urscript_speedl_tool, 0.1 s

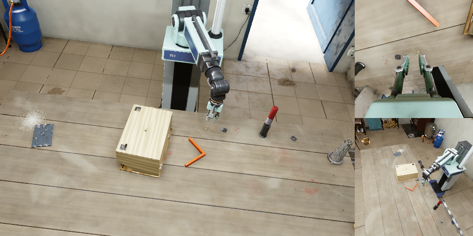R 278 1191 1041, -1 100 -1, -96 0 28, 24. Base. Camera 1339, 6 75 65, 100 -8 0

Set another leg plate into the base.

speedl(in_tool([-0.129, -0.132, 0.130, -0.01, 0.00, 0.05]), a=5)
rq_move(191)
set_base([0.000, 0.000, 0.00])
